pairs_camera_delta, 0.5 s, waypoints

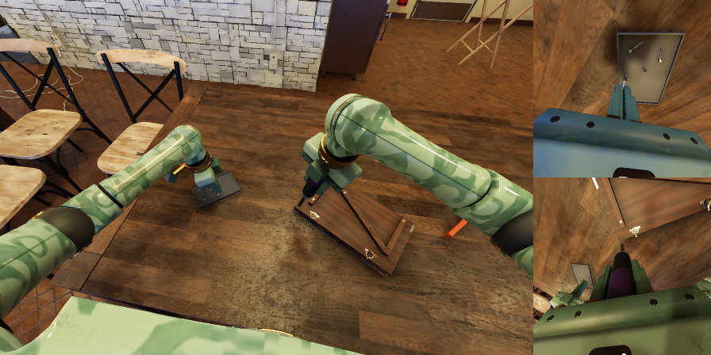R 113 14 519, -11 46 88, 63 72 -29, 32. L -157 33 706, 20 58 79, -27 -74 61, 2. Base. Camera 1395, 0 -61 -79

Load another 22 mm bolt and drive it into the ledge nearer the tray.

R: position x=-69 y=-40 z=+11 rotation rx=+15.0 ry=-16.0 rz=+7.4 grip=-9 | L: position x=+30 y=-7 z=-2 rotation rx=-9.4 ry=-10.3 rz=-35.1 grip=-1 | base forward=+0 left=+0 turn_left=+0.0
